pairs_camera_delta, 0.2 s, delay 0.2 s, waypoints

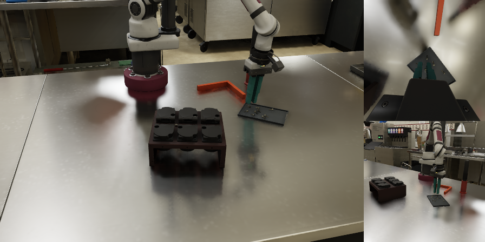R 229 -72 1088, -7 84 55, 93 -14 34, 10. Camera 531, 1 -86 -51

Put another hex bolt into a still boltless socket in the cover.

position x=+4 y=+9 z=+12 rotation rx=+1.6 ry=-0.7 rz=-2.5
